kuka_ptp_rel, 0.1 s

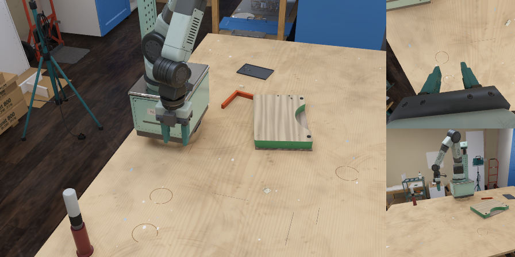R joints 13 27 -58 141 46 33 -22, 132 -296 973, 0 0 -100, 100 4 0, 48. Camera 557 -1236 1749, -30 76 -58, 94 34 -5

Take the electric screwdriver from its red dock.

PTP_REL {A1 3.36, A2 0.85, A3 -0.77, A4 -2.37, A5 -1.49, A6 2.16, A7 -1.13}
